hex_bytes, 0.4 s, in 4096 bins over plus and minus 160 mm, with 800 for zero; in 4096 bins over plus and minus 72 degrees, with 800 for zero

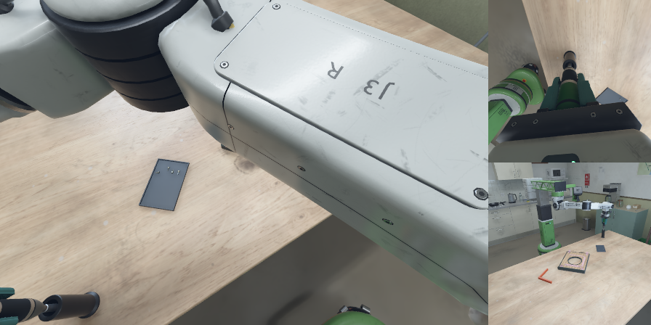R -334 356 -24, 0 100 0, -57 0 82, 31. Base. Head -31 59. Camera 556, 0 86 51, 100 0 0

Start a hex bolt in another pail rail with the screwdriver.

7ED7F14EF800800800FFA800800800800800
